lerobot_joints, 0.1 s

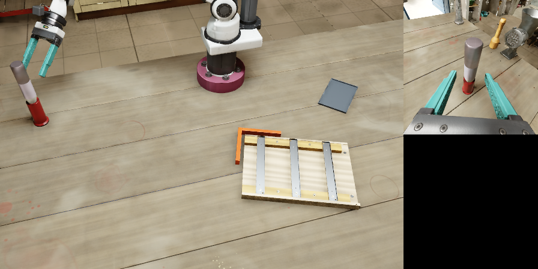R joints 106 48 81 58 61 47, 24 -592 939, 64 -53 -56, -64 -77 1, 60. Camera 1045 -352 1668, -65 18 -74, 26 97 0
{"j1.pos": 105.7, "j2.pos": 48.1, "j3.pos": 81.0, "j4.pos": 57.8, "j5.pos": 60.7, "j6.pos": 47.4, "grip.pos": 75}

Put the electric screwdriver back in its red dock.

{"done": true}
